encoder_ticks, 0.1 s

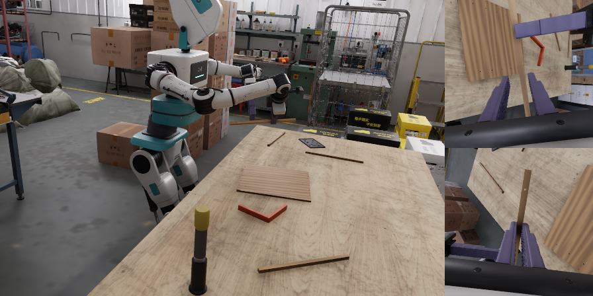R joints 80 28 -62 65 -69 92 14, 541 -72 244, -17 64 -75, 34 -67 -65, 10. L joints 80 34 -76 121 67 -57 109, 444 -66 247, 35 -67 -66, 17 -65 74, 36. Torso joints 334. Base. Camera 826 -1647 678, -29 89 -35, 94 33 7
2956,2370,1343,2788,1260,3090,2211,10,2960,2434,1186,3430,2805,1397,3290,36,334,0,0,2048

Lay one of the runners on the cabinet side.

2966,2390,1344,2789,1261,3111,2204,0,2978,2496,1209,3467,2877,1372,3258,76,339,0,0,2048
